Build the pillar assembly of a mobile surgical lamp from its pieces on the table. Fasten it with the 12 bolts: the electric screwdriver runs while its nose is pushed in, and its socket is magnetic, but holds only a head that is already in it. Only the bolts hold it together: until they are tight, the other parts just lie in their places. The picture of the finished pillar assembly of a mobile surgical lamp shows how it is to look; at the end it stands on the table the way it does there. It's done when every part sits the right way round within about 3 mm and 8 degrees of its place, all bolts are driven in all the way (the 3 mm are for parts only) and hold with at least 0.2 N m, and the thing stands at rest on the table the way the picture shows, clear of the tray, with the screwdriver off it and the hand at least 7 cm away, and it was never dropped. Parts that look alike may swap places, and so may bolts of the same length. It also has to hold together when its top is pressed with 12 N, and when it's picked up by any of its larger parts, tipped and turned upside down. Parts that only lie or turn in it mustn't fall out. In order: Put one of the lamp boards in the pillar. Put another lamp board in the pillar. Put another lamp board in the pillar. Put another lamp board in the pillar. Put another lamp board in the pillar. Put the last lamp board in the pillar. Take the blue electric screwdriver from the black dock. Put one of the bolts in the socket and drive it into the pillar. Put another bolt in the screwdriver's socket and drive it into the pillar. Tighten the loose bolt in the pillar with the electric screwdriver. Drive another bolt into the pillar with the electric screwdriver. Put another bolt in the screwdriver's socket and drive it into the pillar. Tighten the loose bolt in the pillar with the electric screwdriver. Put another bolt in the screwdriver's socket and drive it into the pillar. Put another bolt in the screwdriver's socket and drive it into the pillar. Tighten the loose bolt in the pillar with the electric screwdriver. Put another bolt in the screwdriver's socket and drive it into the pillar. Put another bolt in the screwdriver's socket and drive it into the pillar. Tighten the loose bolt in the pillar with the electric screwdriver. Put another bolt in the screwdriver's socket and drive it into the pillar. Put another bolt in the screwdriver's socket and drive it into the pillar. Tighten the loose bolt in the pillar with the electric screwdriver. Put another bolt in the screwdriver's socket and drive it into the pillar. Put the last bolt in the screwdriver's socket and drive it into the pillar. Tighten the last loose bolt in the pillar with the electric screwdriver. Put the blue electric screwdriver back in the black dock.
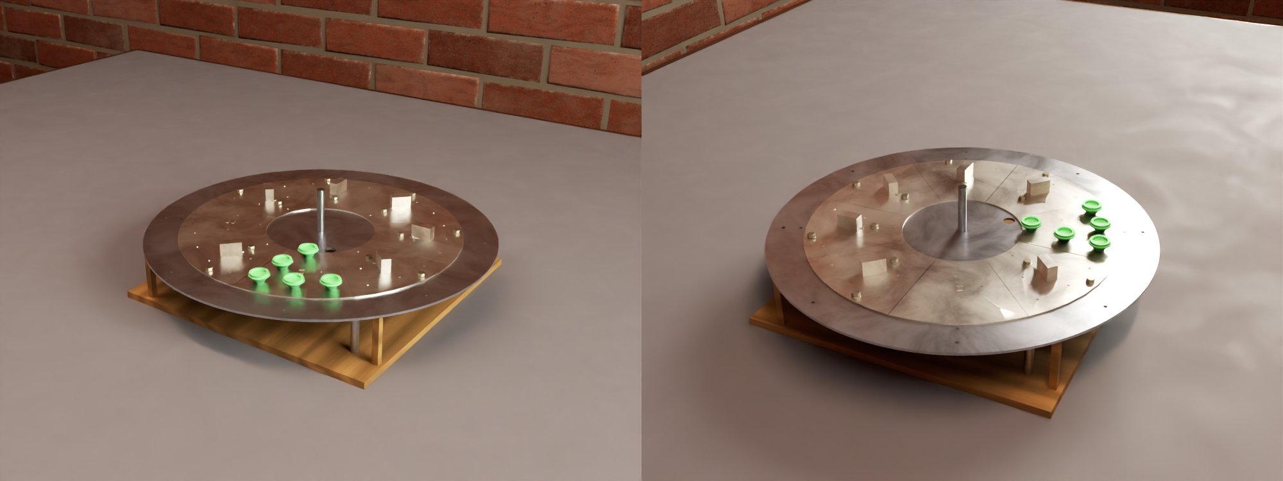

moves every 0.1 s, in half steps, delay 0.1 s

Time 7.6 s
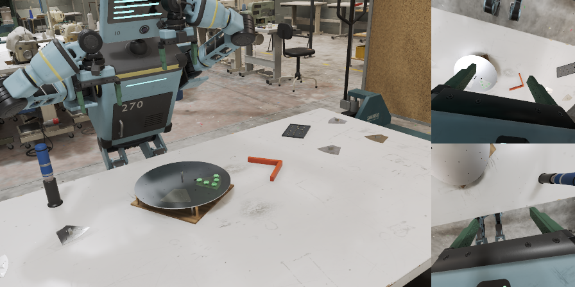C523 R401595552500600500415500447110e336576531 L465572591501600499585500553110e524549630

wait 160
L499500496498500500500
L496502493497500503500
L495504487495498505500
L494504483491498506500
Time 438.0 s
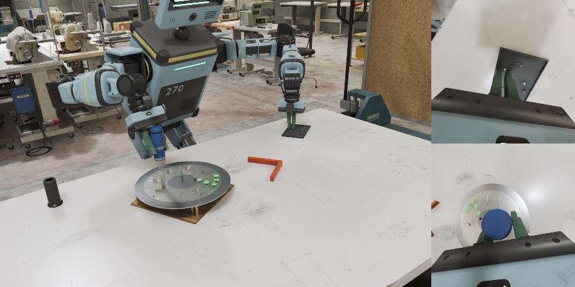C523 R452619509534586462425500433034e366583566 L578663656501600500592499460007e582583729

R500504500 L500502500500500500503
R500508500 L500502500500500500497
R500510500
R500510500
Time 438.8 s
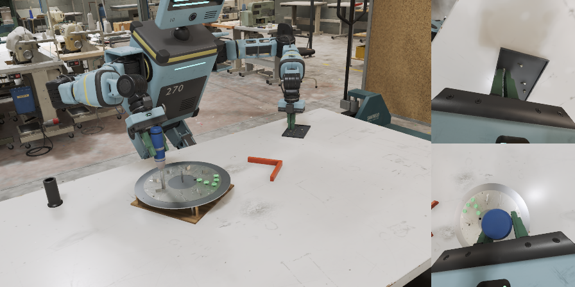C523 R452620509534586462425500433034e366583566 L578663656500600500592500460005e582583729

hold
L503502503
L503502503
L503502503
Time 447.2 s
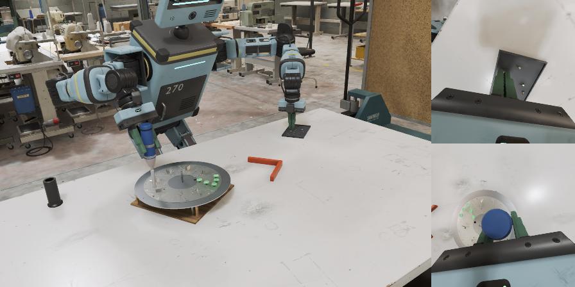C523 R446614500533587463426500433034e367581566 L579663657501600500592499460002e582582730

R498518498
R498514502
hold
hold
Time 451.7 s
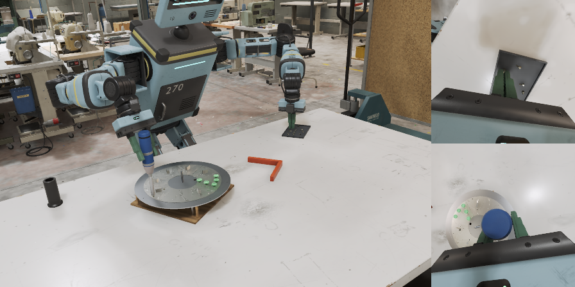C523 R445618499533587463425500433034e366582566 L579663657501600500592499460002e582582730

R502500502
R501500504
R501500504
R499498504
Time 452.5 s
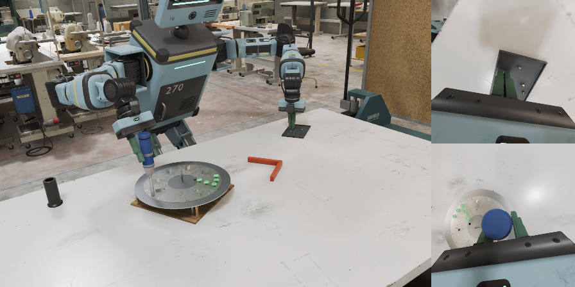C523 R445619499534586462425500433034e366583566 L579663657501600500592499460002e582582730

R502496498
R502496500
hold
R501496504
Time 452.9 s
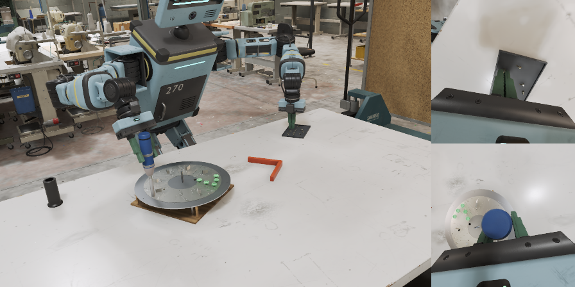C523 R445619498533587463425500433034e367583566 L579663657501600500592499460002e582582730

hold
hold
hold
hold
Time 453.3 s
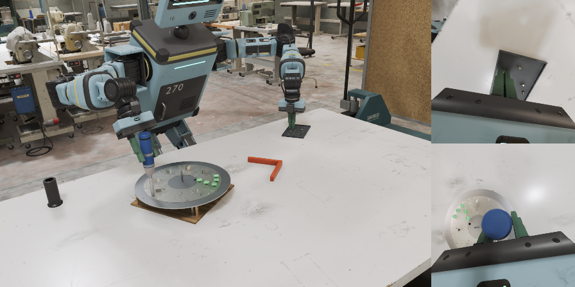C523 R445619499533587462425500433034e366583566 L579663657501600500592499460002e582582730

hold
hold
hold
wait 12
R498500502
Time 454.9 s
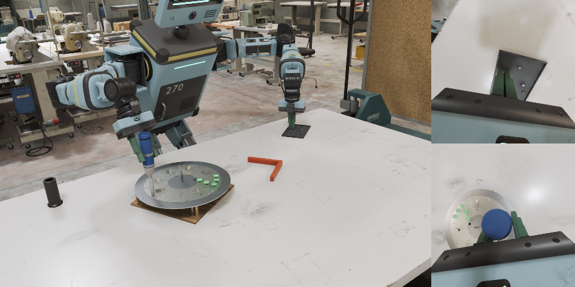C523 R445619499533587462425500433034e366583566 L579663657501600500592499460002e582582730

R500504502
R500508502
R500512500
hold
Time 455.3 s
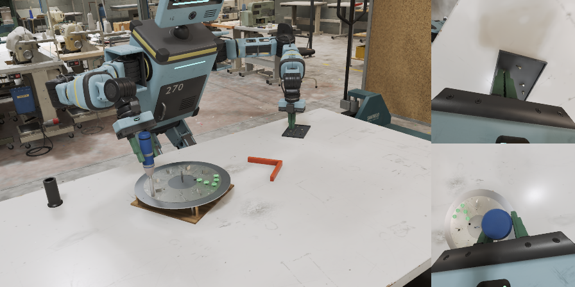C523 R445619499533586462425499433034e366583566 L579663657501600499592499460002e582582730

hold
R500510500
hold
hold
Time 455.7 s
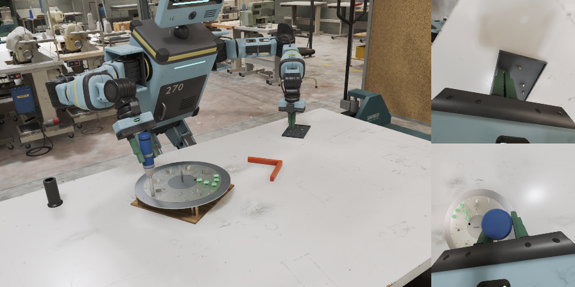C523 R445620499534586462425500433034e366583566 L579663657501600499592499460002e582582730

hold
hold
R502510500
hold
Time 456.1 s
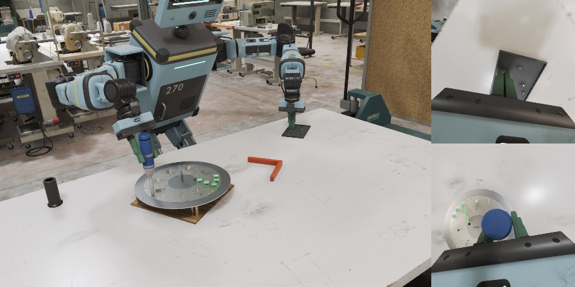C523 R445620499534586462425500433034e366583566 L579663657501600499592499460002e582582730

R500510500
hold
hold
hold
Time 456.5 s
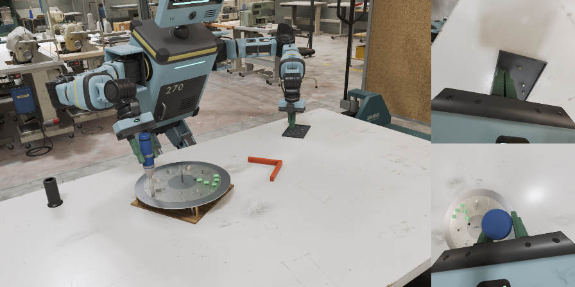C523 R445620499534586462425500433034e366583566 L579663657501600499592499460002e582582730

R500510502
hold
hold
R502510500
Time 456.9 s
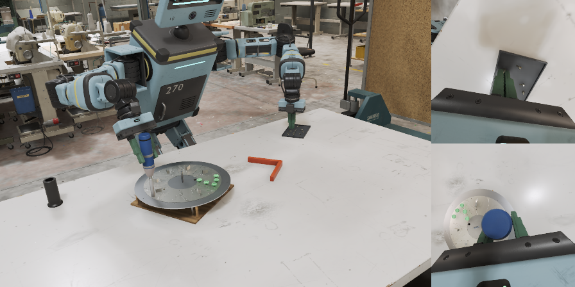C523 R445620499534586462425499433034e366583566 L578663657501600500592499460002e582582730

hold
R500512500
R500510500502500500500
R500508500
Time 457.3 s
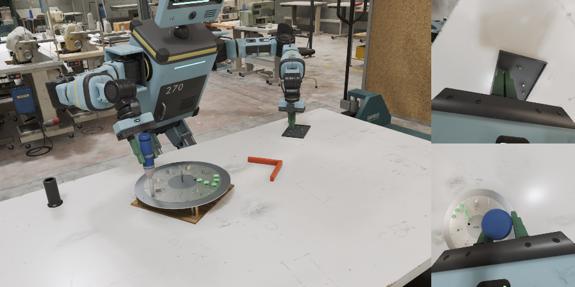C523 R445620499533586462425499433034e366583566 L578663657501600500592499460002e582582730

R500504500
R500502502
R500500502
hold
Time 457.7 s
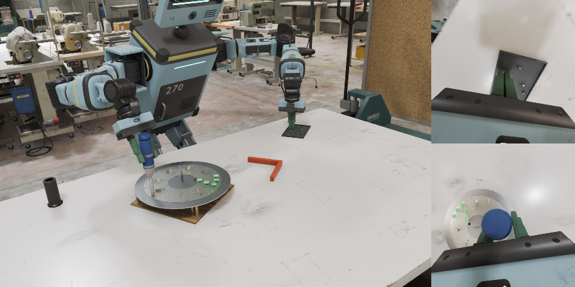C523 R445620499534586462426500433034e366583566 L578663657501600500592499460002e582582730

hold
hold
hold
hold
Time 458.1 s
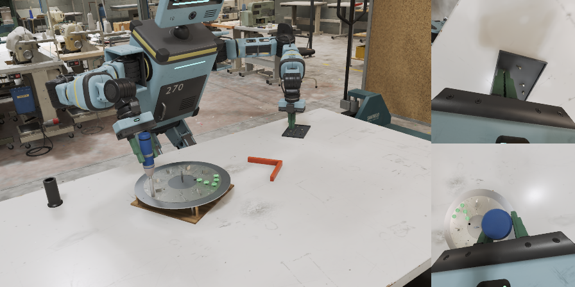C523 R445620499534586462426500433034e366583566 L578663657500600500592499460002e582582730

hold
hold
hold
hold
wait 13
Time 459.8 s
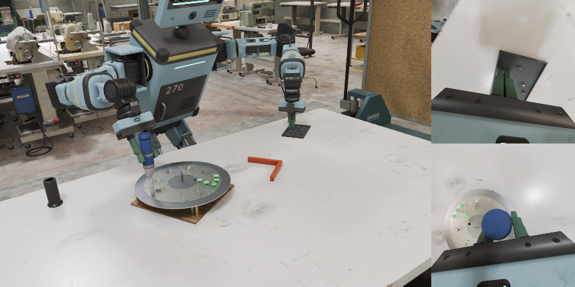C523 R445620499534586462426500433034e366583566 L578663657500600500592499460002e582582730

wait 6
R500502500
R502500498
R502498498
R500496498
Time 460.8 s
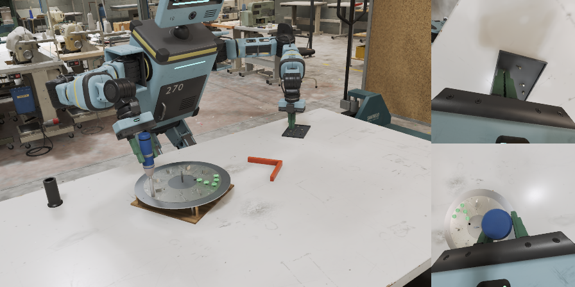C523 R445620499533587463426500433034e366583566 L578663657500600500592499460002e582582730

R500494498
hold
R500494502
R500492502
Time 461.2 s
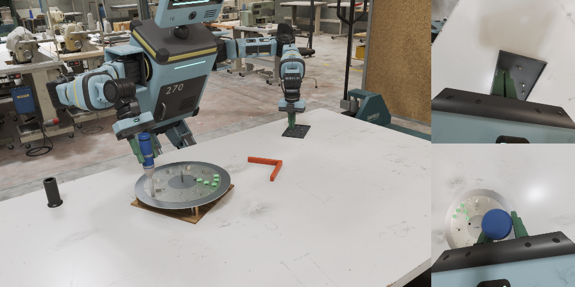C523 R445620498534587463426501433034e367583566 L578663657500600500592499460002e582582730

R498492502
R498492500
hold
hold
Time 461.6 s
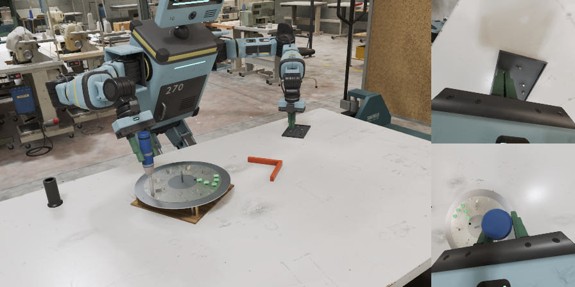C523 R445619498534587463426500433034e366583566 L578663657500600500592499460002e582582730

hold
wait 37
R502496500 L500500500
R500488500 L500492500
R500474500 L500480498500502500500
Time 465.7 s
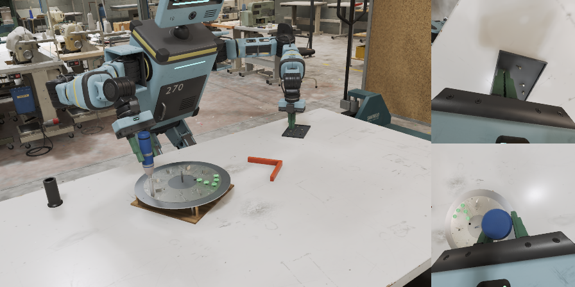C523 R445619498534587463426500433034e367583566 L578663657500600500592499460002e582582730

R498454502 L496462493497510503500
R503438505 L489452488493522506500
R516434519 L479458478488544511500
R532440536 L468472466483562514500
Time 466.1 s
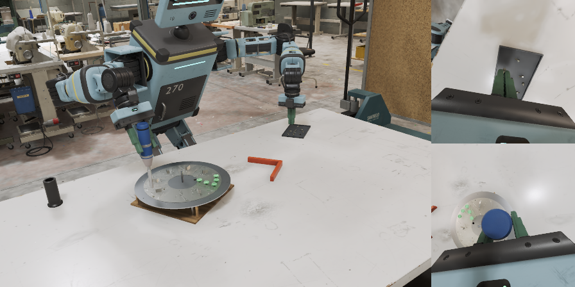C523 R445610499534587463426500433034e368581565 L577656656498600497588500453002e582580731

R548458553 L465484461476570513500
R560474567 L464490459472574512500e500506498
R565482572 L465490461467574509500
R567480571 L465488461464572506500
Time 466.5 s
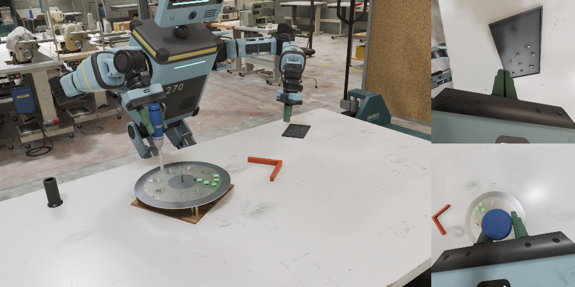C523 R455601510533587463426500433034e372578564 L570652648484598486554497416002e582581731

R567482573 L463490461464572504500
R565476574 L466484458462570502500
R564480576 L467482460457568499500
R566482576e553482488 L467480462454566496500
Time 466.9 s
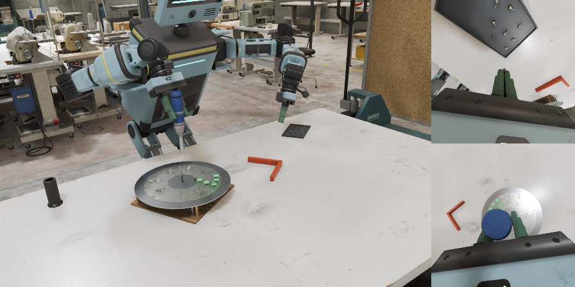C523 R469597525533587463426500433034e380576561 L562649639470591473504473404002e582584730

R564482576 L465480463452566494500
R561484575 L467480462449564493500
R561486575e564480494 L466482465449560491500
R562478577 L470474464444556488500e503530495
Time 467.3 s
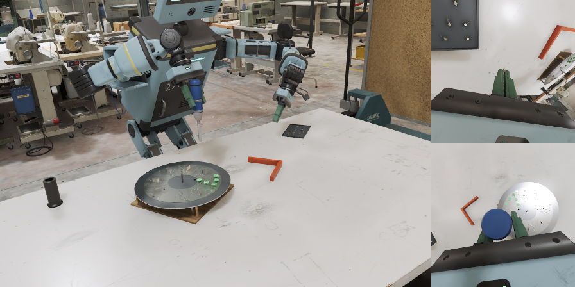C523 R483593542533587463426500433034e393572558 L555645630456581461459443429002e581588729

R564478576e574474500 L470474464442554486500
R564484576 L466482468441554484500
R566470576 L472468465438550481500
R564484576 L470474468438546481500e500532490
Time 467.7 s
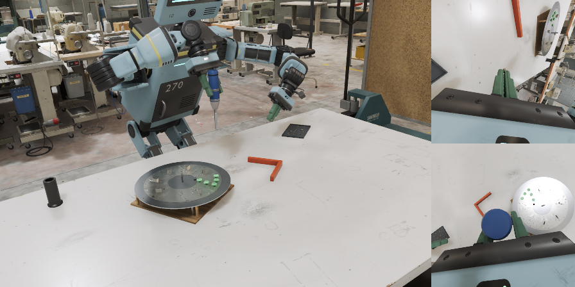C523 R497589558533587463426500433034e409567558 L548639622445566450432429481002e580595727

R564484576e580472521 L472472467436544479500
R561480575 L473470469434542478500
R561470575 L475466469431536476500
R561482575 L475472471431532474500
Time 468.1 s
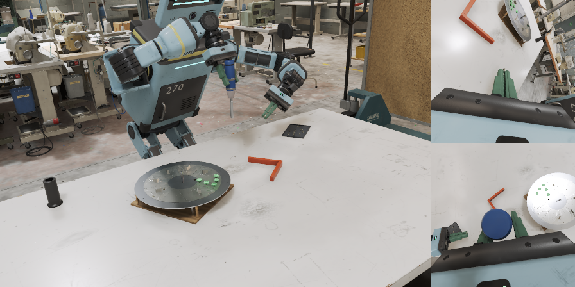C523 R511585575533587463426500433034e427561562 L542632615435550442425445537002e579603724

R561484571 L476472473431528474500
R555488566 L478474476438524477500
R549494557 L486480483453516482500
R546500549 L491486488469510488500
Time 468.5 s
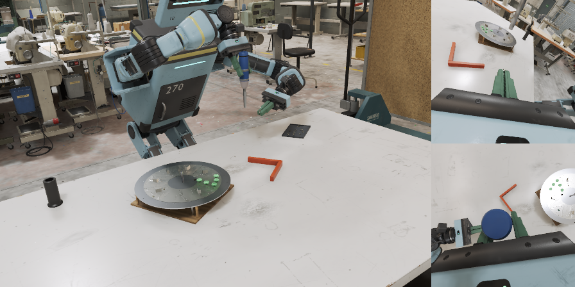C523 R524582590533587463426500433034e444557571 L537627609430531436430486570002e576613722

R540508544 L495494495485504495500
R538512541 L498498498
R530514534
R525514529
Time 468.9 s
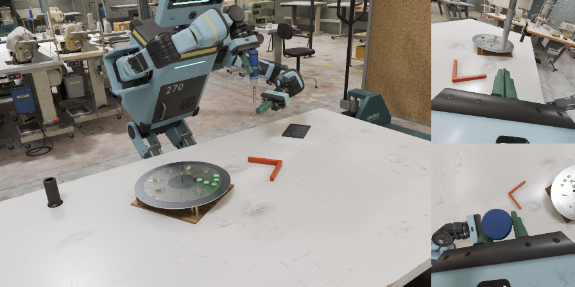C523 R534584600533587463426500433034e454556578 L535625608428526435433501574002e575616720

R517510521
R509506514
R504502507
hold
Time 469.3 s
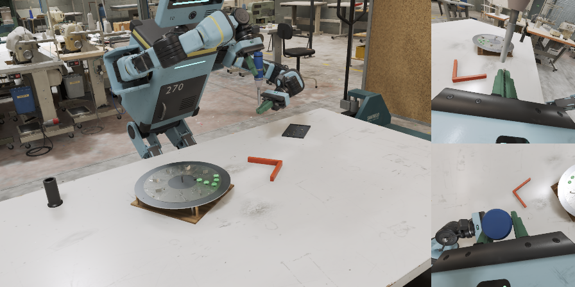C523 R538586605533587463426500433034e458556581 L535625608428526435433500574002e575616720

hold
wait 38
R498502502
R495508505
R493510506
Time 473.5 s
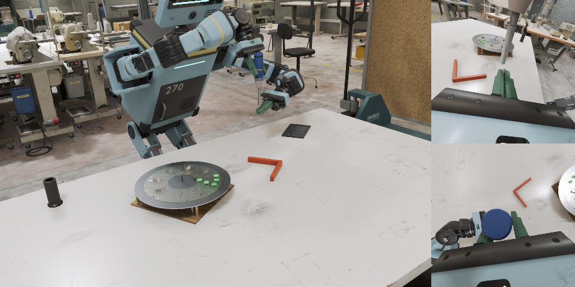C523 R538587605534587463426500433034e459557581 L535625608428526435433500574002e575616720

R497510505
R498510502
R498510502
hold
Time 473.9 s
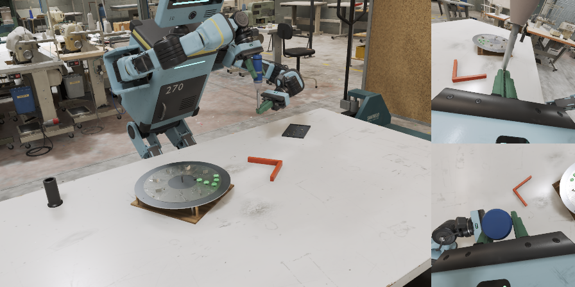C523 R537589606534587463426500433034e459558581 L535625608428526435433500574002e575616720

hold
hold
R500500500
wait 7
L500498500498500500500
hold
hold
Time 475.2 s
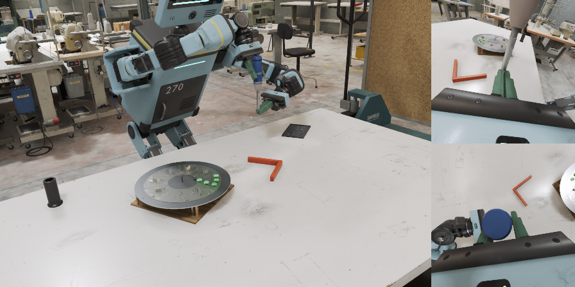C523 R537590606534587463426500433034e459558580 L535625608428526435433501574002e575616720

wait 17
R498500502
R495502505
R495500503
R498500498
L500498500
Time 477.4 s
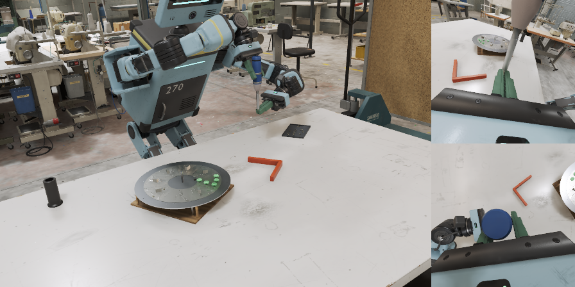C523 R536590607534586463426500433034e458558580 L535625608428526435433501574002e575616720

R502500498
hold
R502500500
R502500502
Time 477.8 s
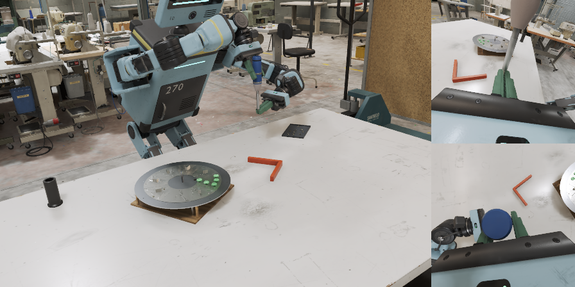C523 R536590606534587463426501433034e458558580 L535625608428526435433501574002e575616720

R501500504
R498500502
hold
R498500498
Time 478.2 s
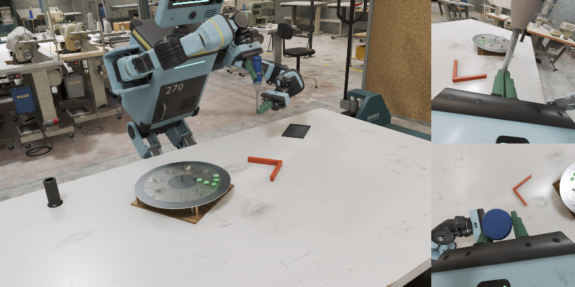C523 R537590607533587463426500433034e459558581 L535625608428526435433501574002e575616721

R498500498
R500500498
R502500500
hold
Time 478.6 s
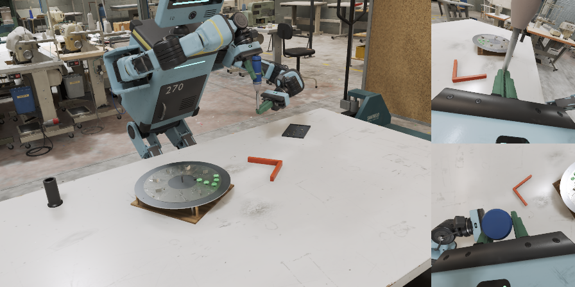C523 R536590607534587463426501433034e458558580 L535625608428526435433501574002e575616720

hold
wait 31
R500502500
R500504500
R500508500
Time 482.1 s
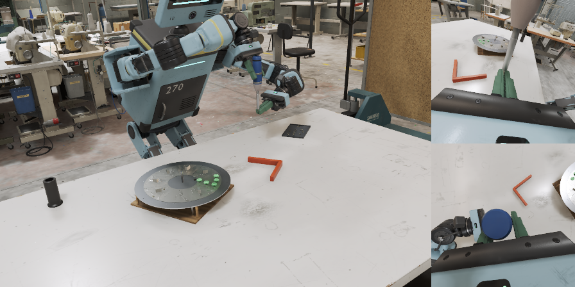C523 R537590607533587463426500433034e458558580 L535625608428526435433501574002e575616721

R500510500
R500510500 L498496498
L498496498495500505500
L498494498490500510500
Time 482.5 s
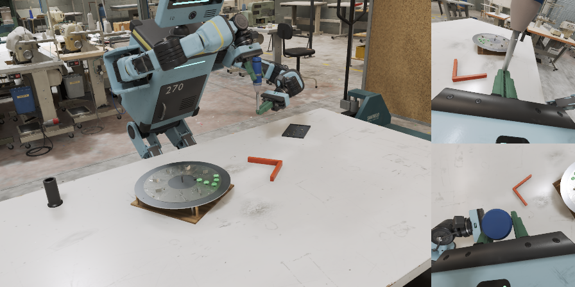C523 R536592607534587463426500433034e459559580 L535625608428526435433501574002e575616720

L498496498487500515500
L498496498483500518500
L498496498483500518500
L498496498483500518500
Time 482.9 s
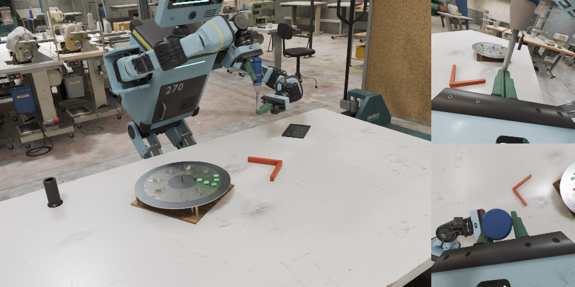C523 R536592607533587463426500433034e459559580 L535625607426512433433501574001e572623721

L498496498487500513500
L498496498492500510500
R500500502
R500498502
